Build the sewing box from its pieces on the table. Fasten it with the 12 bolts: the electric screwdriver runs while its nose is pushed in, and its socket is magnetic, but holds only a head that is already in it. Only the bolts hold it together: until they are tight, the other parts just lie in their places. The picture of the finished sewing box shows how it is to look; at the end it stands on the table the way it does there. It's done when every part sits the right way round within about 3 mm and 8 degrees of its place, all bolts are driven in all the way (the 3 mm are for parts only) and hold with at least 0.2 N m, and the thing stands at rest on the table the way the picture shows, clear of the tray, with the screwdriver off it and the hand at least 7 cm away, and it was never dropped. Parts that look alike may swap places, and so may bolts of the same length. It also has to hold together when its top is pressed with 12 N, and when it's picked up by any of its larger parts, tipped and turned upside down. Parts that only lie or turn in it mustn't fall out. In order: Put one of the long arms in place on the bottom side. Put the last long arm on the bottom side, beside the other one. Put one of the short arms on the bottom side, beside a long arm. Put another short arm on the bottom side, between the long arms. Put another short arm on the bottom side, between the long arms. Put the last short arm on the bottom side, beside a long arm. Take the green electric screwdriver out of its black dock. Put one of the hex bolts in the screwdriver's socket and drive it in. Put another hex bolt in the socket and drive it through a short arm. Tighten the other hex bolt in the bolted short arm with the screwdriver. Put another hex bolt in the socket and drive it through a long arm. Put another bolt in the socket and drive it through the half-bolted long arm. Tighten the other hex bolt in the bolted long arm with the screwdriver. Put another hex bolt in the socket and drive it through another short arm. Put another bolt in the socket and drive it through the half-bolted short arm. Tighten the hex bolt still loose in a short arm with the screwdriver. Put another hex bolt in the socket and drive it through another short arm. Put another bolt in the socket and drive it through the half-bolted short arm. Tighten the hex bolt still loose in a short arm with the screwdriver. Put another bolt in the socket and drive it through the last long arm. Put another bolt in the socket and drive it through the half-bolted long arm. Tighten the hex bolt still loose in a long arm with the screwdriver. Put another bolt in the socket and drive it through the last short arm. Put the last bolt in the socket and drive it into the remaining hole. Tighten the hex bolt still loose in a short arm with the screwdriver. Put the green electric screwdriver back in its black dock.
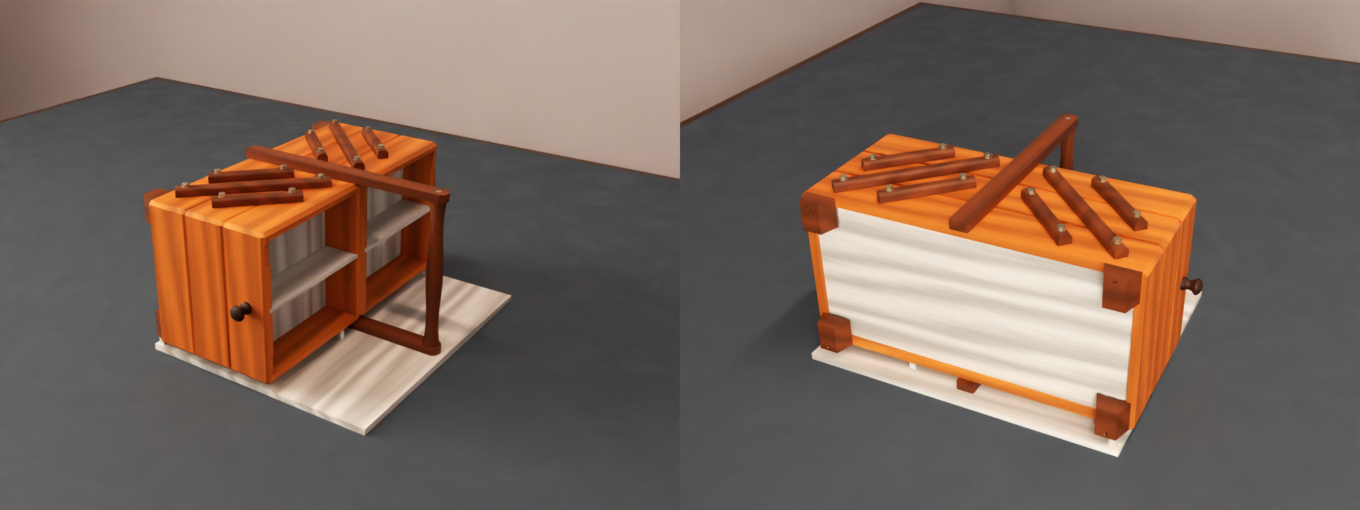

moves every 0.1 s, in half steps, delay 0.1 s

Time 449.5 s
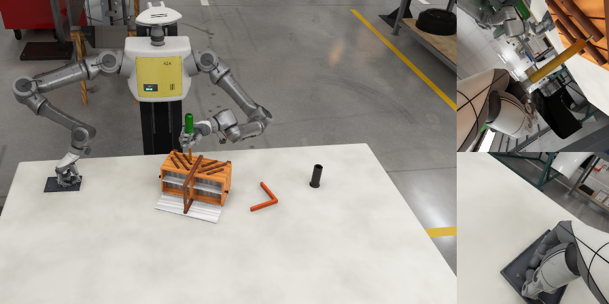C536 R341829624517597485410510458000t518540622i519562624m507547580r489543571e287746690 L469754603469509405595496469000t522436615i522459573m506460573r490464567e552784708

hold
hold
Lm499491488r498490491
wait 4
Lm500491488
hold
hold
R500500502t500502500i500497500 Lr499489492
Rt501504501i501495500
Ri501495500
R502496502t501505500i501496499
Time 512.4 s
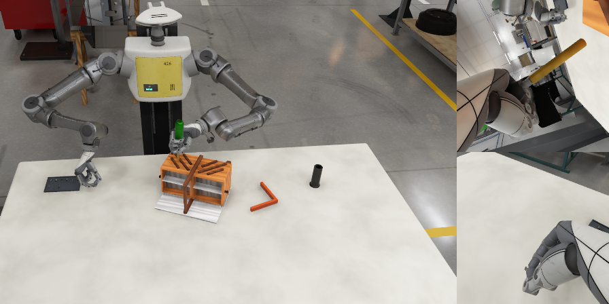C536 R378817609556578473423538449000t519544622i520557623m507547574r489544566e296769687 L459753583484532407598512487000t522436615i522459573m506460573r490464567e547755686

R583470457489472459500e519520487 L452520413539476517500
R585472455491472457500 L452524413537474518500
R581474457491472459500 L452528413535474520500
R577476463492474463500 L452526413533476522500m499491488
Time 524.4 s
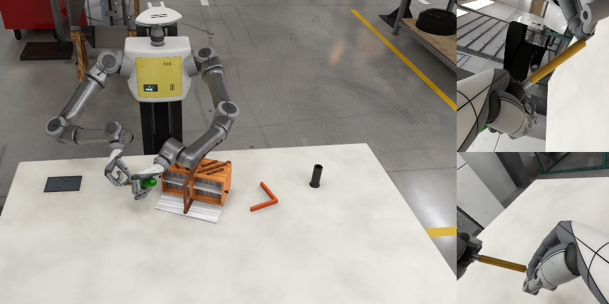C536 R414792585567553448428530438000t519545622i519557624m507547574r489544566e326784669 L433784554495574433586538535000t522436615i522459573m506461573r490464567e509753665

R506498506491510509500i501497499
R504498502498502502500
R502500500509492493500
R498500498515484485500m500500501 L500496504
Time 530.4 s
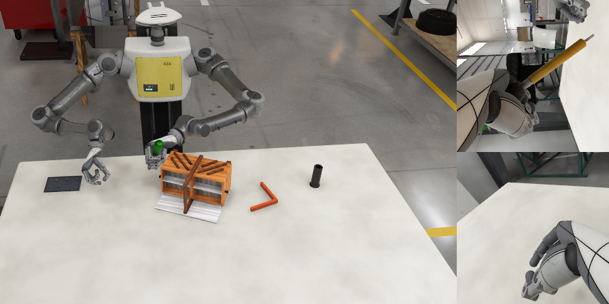C536 R380807603557565449420530448001t518538622i519563624m507547580r489544571e299781692 L444761580492549413597523504000t522436615i522459573m506461573r490464567e540743678

R413528542519518517500 L524456596473520484500
R417528543521520519500e471470520 L526462598471520486500r498489492e563472550
R417530543525522522500 L526470600471522486500
R417530541529524522500 L526476600471522486500
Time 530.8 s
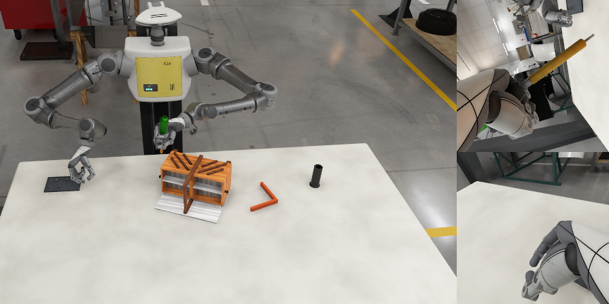C536 R357816614538581455409524467001t518538622i519563624m507547580r489544571e291774698 L449751603481527406598509483000t522436615i522459573m506461573r489464567e554738689

R419530539533526522500 L526490598471520490500e556478562
R419528539535528522500e495478492 L524502594470520492500
R424524535535528520500 L517514571476516492500
R432520530535526520500 L511518545484510495500r499490492
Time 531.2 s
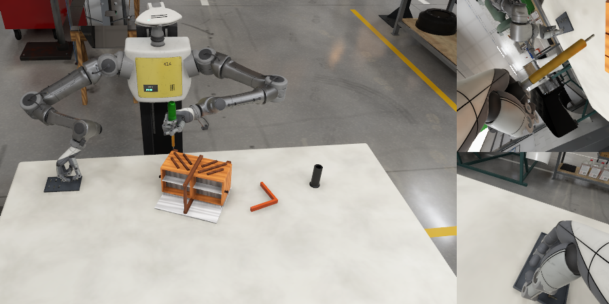C536 R340821623519593468402516487001t518538622i519563624m507547580r489544571e288769699 L452750619471510405596499471000t522436615i522459573m506461573r489464567e565737703

R451518521527520514500 L505520522494506498500
R473510510516510507500 L501510508
R490504505508504505500
Lr500490491
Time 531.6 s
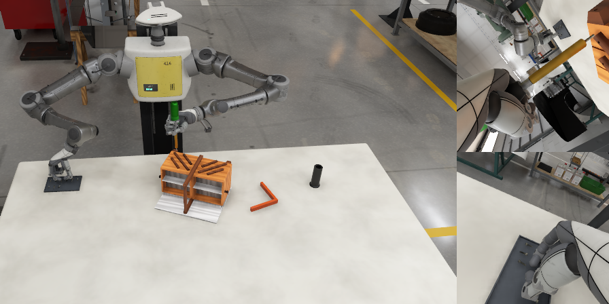C536 R332824627511597480401510498001t518538622i519563624m507547580r489544571e289769697 L453753622469507405595497469000t522436615i522459573m506461573r490464567e566738705

Lm501491489
hold
hold
Lm500491489
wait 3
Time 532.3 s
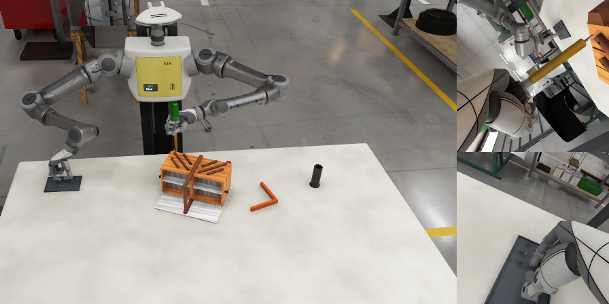C536 R332824627510597480401510498001t518538622i519563624m507547580r489544571e289769697 L453753622469507405595497469000t522436615i522459573m506461573r490464567e566738705

hold
hold
Lr499489492
hold
Lm499491489
Lr498490492
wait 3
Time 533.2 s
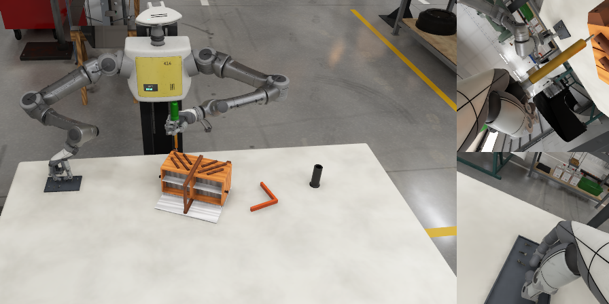C536 R332824627510597480401510498001t518538622i519563624m507547580r489544571e289769697 L453753622469507405595497469000t522436615i522459573m506461573r490464567e566738705

Lm500491489
hold
hold
Lr499490491
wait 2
Lr500489492
hold
Re500494494
Re495470488
Re491448481
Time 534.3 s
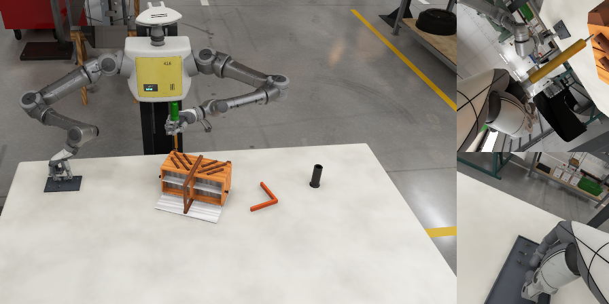C536 R332825627510597480400510498001t518538622i519563624m507547580r489544571e289766696 L453753622469507405595497469000t522436615i522459573m506461573r490464567e566738705

Re491440479
Re495440478
R500496502e497448482 Lr499490491
Lm501491489
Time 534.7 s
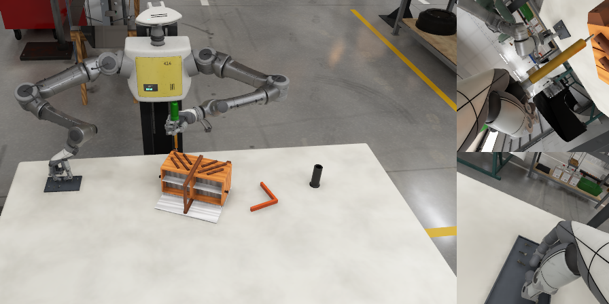C536 R332824627510597480400510499001t518538622i519563624m507547580r489544571e287754692 L453753622469507405595497469000t522436615i522459573m506461573r490464567e566738705

hold
hold
Lm500491489
hold
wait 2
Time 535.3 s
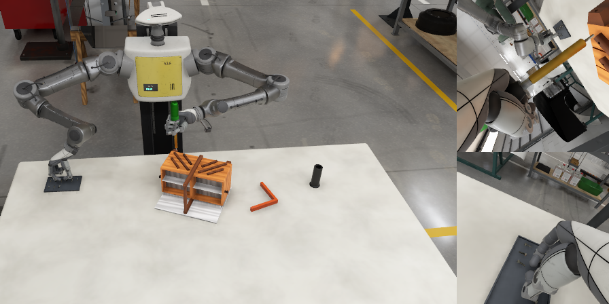C536 R332824627510597480401510499001t518538622i519563624m507547580r489544571e287753692 L453753622469507405595497469000t522436615i522459573m506461573r490464567e566738705

Lr498490492
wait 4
Lm499491489
R500498502t500502500i500498500 L500498502
R496500498i500497499m500500499r500500499 L500500498
R493504491m500500497r500500498 L498500494r499489492
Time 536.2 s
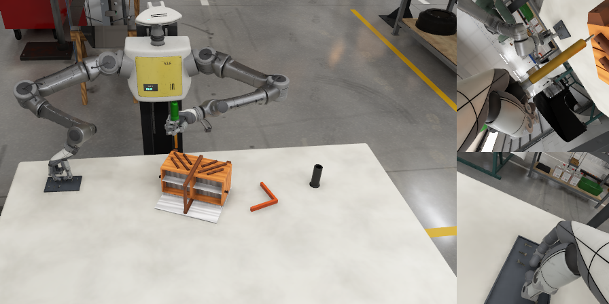C536 R331825627510597480401510499000t518539622i519562624m507547580r489544571e287753692 L453753621469507405595497469000t522436615i522459573m505461573r489464567e566738705

R491510485500502500500i500499500m499500500r500500501 L499498490m500491489
R487514481r500500501 L497498490
R489514485m500500502 L499500492r500490491
R495512492 L500500496
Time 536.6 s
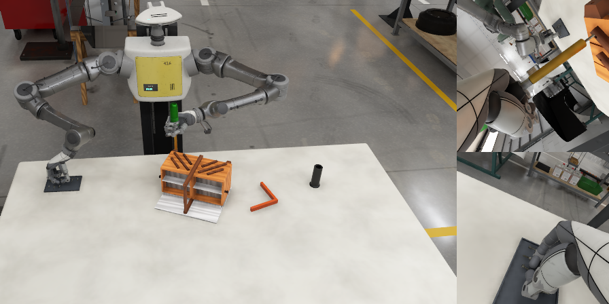C536 R329828623510598480401510499000t518540622i519561624m506547580r489544571e288754691 L452753618469507405595497469000t522436615i522459573m506461573r490464567e565736703

R498506498 L500500500
R498502502 L500502504
L502502504
hold
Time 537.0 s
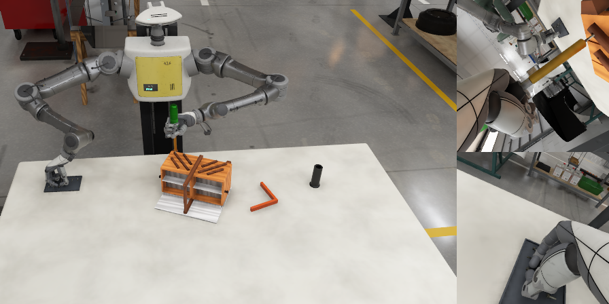C536 R329829622510597480401510499000t518540622i519561624m507547580r489544571e288755691 L452754618469507405595497469000t522436615i522459573m506461573r490464567e565736703

L500500506
L498500506
L500500502
L504498500
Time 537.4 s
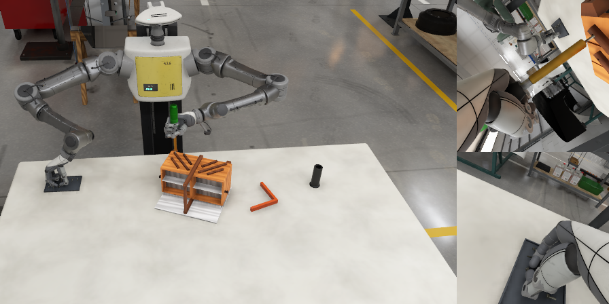C536 R329829622510597480401510499000t518540622i519561624m507547580r489544571e288755691 L452754618469508405595497469000t522436615i522459573m506461573r490464567e565736702

L500498500
L496498500m501491489r499489492
L500498500
L504498498
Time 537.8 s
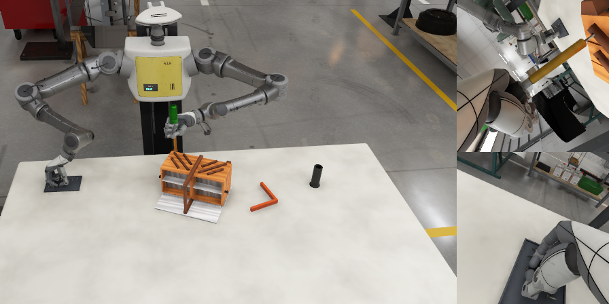C536 R329829622510597480401510499000t518540622i519561624m507547580r489544571e288755691 L452754618469508405595497469000t522436615i522459573m506461573r490464567e565736702

L502498500m500491489
L498498504
L498498506
L501498508
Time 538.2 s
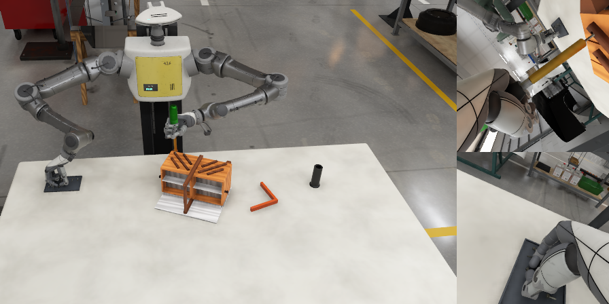C536 R329829622510597480401510499000t518540622i519561624m507547580r489544571e288755691 L452754617469508405595497469000t522436615i522459573m506461573r490464567e565736702

Lr498490492
hold
hold
hold
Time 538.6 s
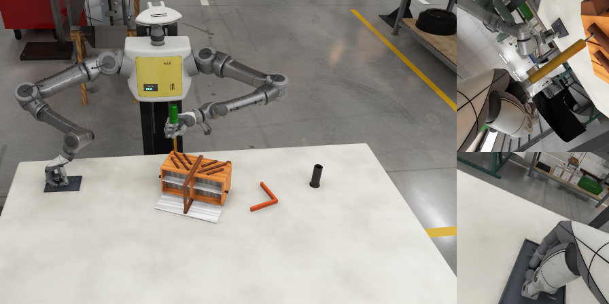C536 R329829622510597480401510499000t518540622i519561624m507547580r489544571e288755691 L452754618469508405595497469000t522436615i522459573m506461573r489464567e565736702

hold
hold
L500494504
L500492506r499490491
L499490508m499491489
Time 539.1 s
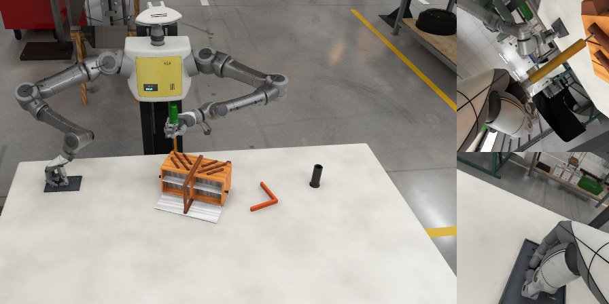C536 R329829622510597480401510499000t518540622i519561624m507547580r489544571e288755691 L452753618469508405595497469000t522436615i522459573m506461573r490464567e565736702

L501492512
L501492516
L501494516m500491489
L501498514r500489492
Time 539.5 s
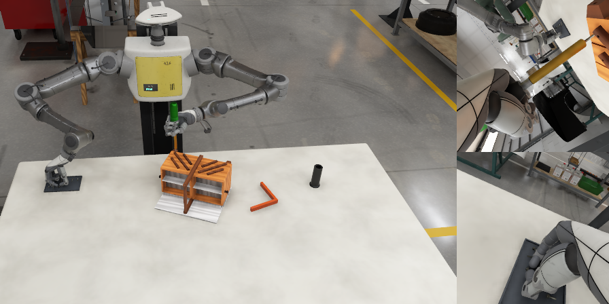C536 R329829622510597480401510499000t518540622i519561624m507547580r489544571e288755691 L452752620469507405595497469000t522436615i522459573m506461573r490464567e566737704

L501498510
hold
hold
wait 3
Lr499490491
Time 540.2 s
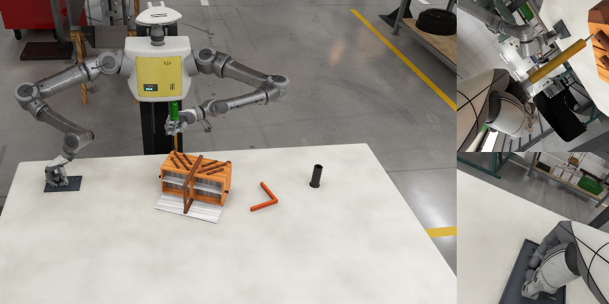C536 R329829622510597480401510499000t518540622i519561624m507547580r489544571e288755691 L453752621469507405595497469000t522436615i522459573m506461573r490464567e566738705

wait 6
Lr498490492
L500498498
L499500492
L497502490
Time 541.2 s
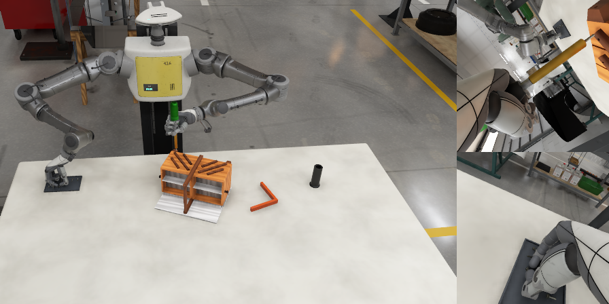C536 R329829622510597480401510499000t518540622i519561624m507547580r489544571e288755691 L452753620469507405595497469000t522436615i522459573m506461573r489464567e566737704

L497502492
L498502496m501491489
L500502502
Lr499489492
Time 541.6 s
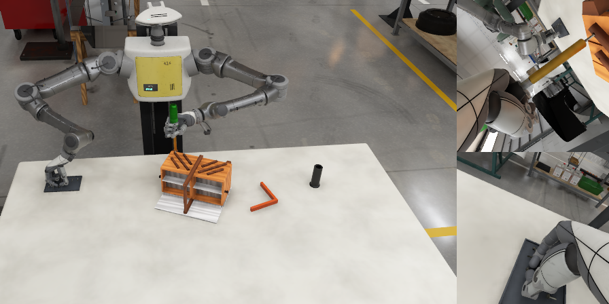C536 R329829622510597480401510499000t518540622i519561624m507547580r489544571e288755691 L452754618469507405595497469000t522436615i522459573m506461573r489464567e565737703

L498500506m500491489
L500500506
L504498504r499490491
L502496502
